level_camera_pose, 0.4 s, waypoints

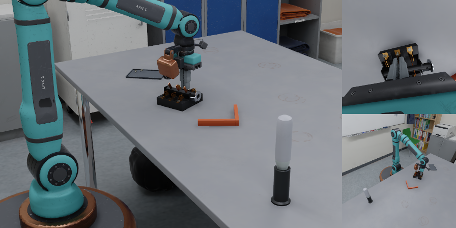R 28 710 1898, -1 100 0, 78 1 -63, 5. Base. Camera 764, -1 40 92, 100 3 0
R507678725499600500578501437005 B500500500

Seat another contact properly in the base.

R507678725499600500578501437016
